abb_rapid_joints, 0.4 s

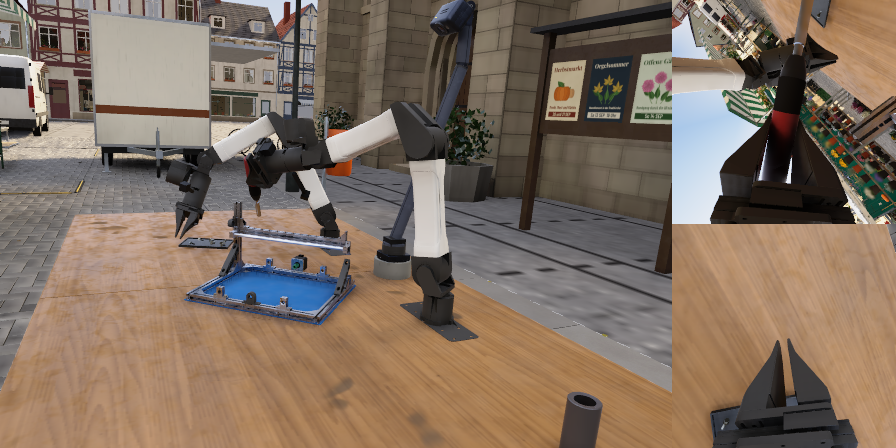R joints -13 26 96 40 66 94, 519 -293 65, 37 33 -87, 92 -28 29, 10. L joints 57 8 107 -14 94 38, 345 -159 239, 60 -78 -18, 57 57 -59, 31. Camera 655 1112 408, -39 -90 -21, -92 39 5
T_ROB_R: MoveAbsJ [-12.9,25.8,95.8,39.9,66.3,94.5], vmax, fine, tool0;
T_ROB_R: g_MoveTo 10.4;
T_ROB_L: MoveAbsJ [56.6,8.2,106.7,-14.4,93.8,37.6], vmax, fine, tool0;
T_ROB_L: g_MoveTo 31.0;

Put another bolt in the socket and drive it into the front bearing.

T_ROB_R: MoveAbsJ [-18.6,21.1,101.0,45.5,72.2,99.6], vmax, fine, tool0;
T_ROB_L: MoveAbsJ [59.8,11.2,108.1,-15.6,94.2,41.8], vmax, fine, tool0;
T_ROB_L: g_MoveTo 21.0;
